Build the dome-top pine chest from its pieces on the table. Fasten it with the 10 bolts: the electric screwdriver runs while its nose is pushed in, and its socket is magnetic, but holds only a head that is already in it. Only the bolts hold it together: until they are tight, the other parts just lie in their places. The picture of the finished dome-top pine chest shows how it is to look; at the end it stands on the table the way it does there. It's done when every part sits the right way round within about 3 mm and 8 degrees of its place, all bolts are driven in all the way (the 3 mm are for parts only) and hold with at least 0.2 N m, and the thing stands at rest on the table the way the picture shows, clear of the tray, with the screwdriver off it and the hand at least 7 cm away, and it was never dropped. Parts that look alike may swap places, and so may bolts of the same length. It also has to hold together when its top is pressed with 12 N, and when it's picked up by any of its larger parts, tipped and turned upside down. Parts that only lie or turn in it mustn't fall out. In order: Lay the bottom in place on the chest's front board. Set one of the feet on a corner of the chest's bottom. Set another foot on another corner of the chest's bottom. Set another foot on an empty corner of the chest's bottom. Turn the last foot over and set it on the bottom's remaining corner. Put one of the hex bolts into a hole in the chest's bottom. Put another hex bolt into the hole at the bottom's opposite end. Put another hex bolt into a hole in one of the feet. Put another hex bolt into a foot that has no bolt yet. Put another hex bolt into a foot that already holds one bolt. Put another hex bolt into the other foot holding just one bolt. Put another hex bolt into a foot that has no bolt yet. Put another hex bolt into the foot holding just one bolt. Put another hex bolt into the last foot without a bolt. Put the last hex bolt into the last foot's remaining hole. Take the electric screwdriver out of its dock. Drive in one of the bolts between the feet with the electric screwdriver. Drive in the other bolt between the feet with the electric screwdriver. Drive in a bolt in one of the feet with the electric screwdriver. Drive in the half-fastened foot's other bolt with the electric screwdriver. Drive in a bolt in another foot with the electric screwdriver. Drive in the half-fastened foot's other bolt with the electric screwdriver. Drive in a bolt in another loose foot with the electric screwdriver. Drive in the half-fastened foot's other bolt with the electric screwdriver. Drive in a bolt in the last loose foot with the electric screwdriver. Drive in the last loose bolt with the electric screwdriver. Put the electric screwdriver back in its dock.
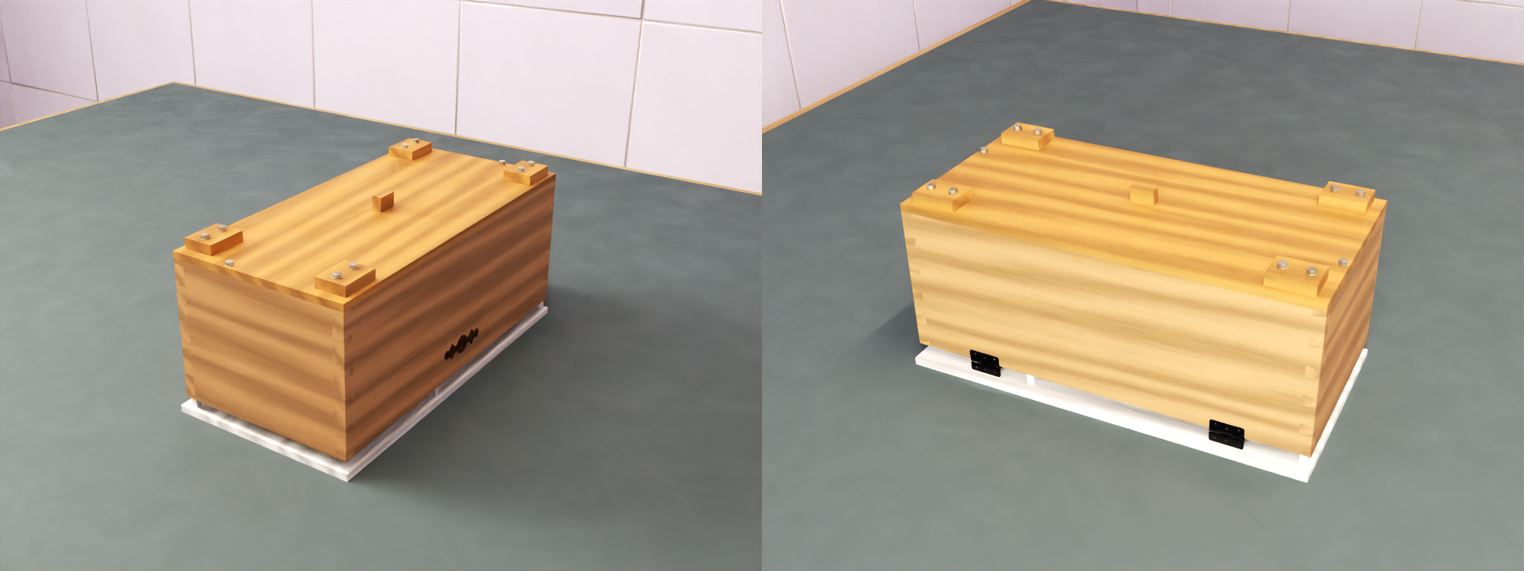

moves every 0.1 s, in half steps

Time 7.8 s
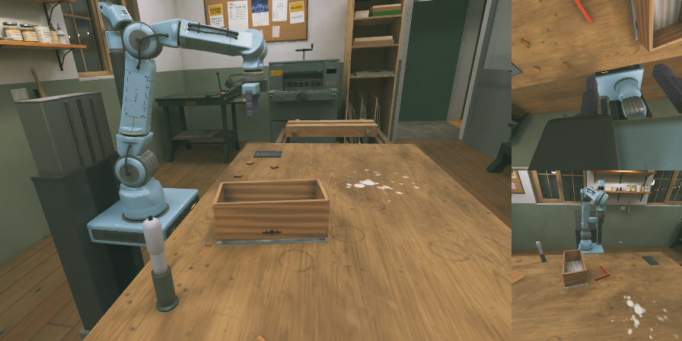C520 R499539491500600500478500403072e418481483

R525498405500510500460
R528500395500512500460
R528502395500512500462
R525502399500510500500
R522502408498510499500
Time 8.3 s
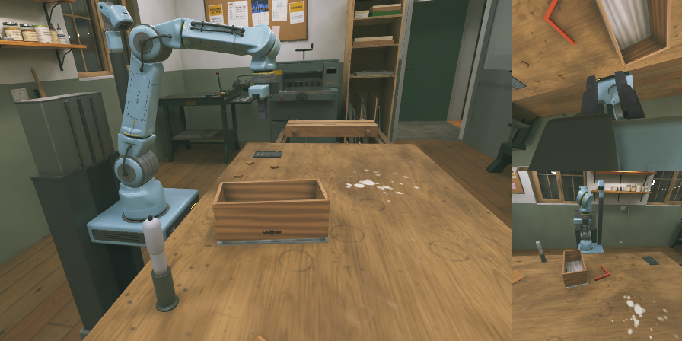C520 R506539464500600500468500405022e426484477

R522502414498510499500
R518500432500508500500
R513500450500506500500
R508500471
hold
